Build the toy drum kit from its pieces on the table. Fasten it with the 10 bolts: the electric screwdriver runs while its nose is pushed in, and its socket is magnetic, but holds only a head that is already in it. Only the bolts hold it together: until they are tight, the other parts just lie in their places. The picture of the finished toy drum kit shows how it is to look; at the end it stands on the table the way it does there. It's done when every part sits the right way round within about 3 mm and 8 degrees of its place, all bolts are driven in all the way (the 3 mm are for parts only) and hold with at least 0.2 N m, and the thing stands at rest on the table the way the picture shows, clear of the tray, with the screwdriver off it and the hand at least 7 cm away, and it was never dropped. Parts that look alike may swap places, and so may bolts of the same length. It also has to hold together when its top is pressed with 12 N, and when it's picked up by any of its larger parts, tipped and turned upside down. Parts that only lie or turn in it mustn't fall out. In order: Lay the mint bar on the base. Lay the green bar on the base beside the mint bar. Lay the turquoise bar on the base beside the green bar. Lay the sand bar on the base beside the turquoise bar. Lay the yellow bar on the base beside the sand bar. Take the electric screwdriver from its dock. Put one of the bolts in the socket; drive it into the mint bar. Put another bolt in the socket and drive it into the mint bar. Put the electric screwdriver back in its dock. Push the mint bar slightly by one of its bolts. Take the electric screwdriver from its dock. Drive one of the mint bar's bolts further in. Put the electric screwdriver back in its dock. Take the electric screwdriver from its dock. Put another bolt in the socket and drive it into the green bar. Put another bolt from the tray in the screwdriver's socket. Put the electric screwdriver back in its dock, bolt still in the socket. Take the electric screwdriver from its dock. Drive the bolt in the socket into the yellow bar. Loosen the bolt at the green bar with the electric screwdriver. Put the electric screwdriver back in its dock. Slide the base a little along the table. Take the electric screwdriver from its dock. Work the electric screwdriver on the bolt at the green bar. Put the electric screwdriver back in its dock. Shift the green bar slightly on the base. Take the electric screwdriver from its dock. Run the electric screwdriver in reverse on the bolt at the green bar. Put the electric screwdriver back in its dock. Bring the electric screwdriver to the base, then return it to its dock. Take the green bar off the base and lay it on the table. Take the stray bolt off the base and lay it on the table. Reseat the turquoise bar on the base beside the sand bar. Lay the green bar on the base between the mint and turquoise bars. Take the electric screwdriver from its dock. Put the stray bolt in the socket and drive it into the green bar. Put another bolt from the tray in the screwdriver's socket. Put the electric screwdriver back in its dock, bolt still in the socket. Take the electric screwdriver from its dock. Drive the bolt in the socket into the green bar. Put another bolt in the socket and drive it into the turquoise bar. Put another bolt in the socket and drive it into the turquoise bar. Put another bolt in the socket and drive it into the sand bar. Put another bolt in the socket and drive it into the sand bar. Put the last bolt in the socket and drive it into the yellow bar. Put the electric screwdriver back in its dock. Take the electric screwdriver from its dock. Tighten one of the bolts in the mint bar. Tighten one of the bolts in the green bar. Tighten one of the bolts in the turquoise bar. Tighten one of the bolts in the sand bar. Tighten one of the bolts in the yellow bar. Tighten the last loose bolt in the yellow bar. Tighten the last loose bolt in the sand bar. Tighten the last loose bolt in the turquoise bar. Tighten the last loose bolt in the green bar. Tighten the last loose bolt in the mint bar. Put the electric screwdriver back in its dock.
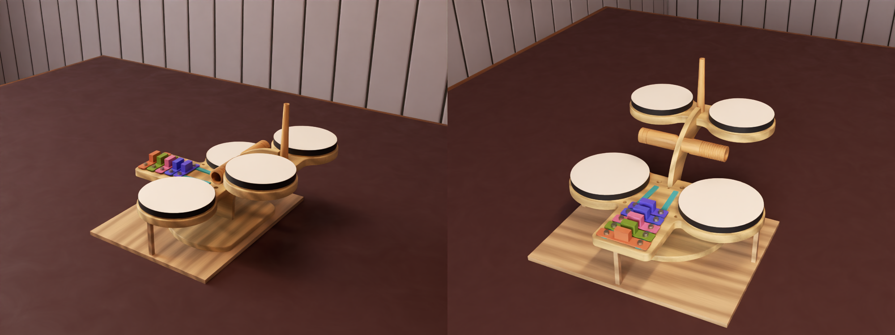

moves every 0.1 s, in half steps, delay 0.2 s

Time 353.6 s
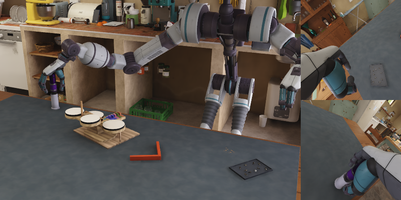C521 R363666717500600500406500465060t522517653i534598655m509598655e467651798 L627627556500600500559500581012t524465633i526419635m509445593e722633632

Rt500504500i500495500m500495500
Rt500504500i500495500m500495500
Rt500503500i500495500m500495500
Rt500504500
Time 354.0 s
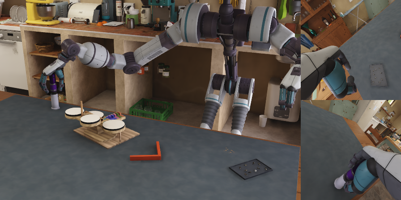C521 R363666717500600500406500465049t522523653i534592655m509592655e467651798 L627627556500600500559500581012t524465633i526419635m509445593e722633632

Rt500505499i500497499m500497499
Rt500512498i500494499m500494499
Rt499500500i500501500m500501500
Rt500497501i500499501m500499501
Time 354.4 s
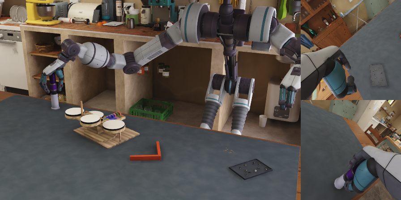C521 R363666717500600500406500465035t522531652i534586654m509586654e467651798 L627627556500600500559500581012t524465633i526419635m509445593e722633632

Rt500501500i500500501m500499500
Rt501510498i500495499m500495499
Rt501518496i499491497m500491497
Rt501519495i499491497m499491497
Rt502524493i499491498m499491497
